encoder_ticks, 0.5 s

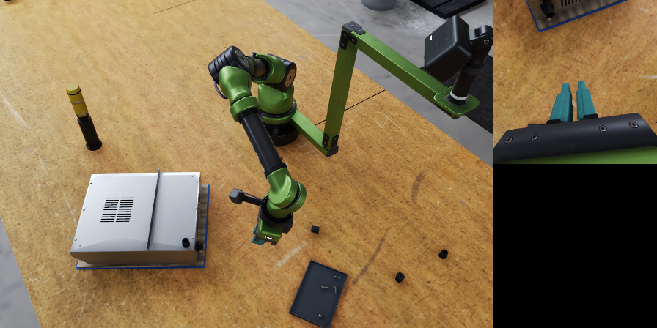R joints -23 51 54 82 -81 101 -85, 302 352 98, 10 -27 -96, -68 -72 13, 13. Camera 634 804 997, -36 -55 -75, -83 56 -1
1789,2627,2667,2979,1125,3194,1081,13

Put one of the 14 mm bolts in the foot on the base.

1662,2734,2711,2857,1131,3121,1097,13
